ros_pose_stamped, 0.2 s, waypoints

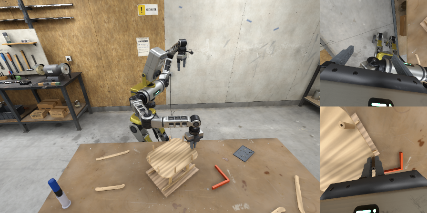R 554 -279 186, 1 0 -100, 64 77 1, 10. L 226 256 537, 0 -1 -100, 0 -100 1, 110. Base. Camera 765 -1018 944, -45 73 -51, 86 51 -4
right_pose: {position: {x: 0.5538, y: -0.2789, z: 0.1857}, orientation: {x: 0.339, y: 0.941, z: 0.002, w: 0.002}}
right_gripper: {position: 0.0096}
left_pose: {position: {x: 0.2259, y: 0.2562, z: 0.5371}, orientation: {x: 1.000, y: 0.001, z: 0.000, w: 0.003}}
left_gripper: {position: 0.1100}
base: {forward: 0.0000, left: 0.0000, turn_left: 0.000}

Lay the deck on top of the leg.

right_pose: {position: {x: 0.5530, y: -0.2801, z: 0.1736}, orientation: {x: 0.336, y: 0.942, z: -0.003, w: 0.002}}
right_gripper: {position: 0.0000}
left_pose: {position: {x: 0.2255, y: 0.2565, z: 0.5371}, orientation: {x: 1.000, y: 0.001, z: 0.001, w: 0.003}}
base: {forward: 0.0000, left: -0.0001, turn_left: 0.000}
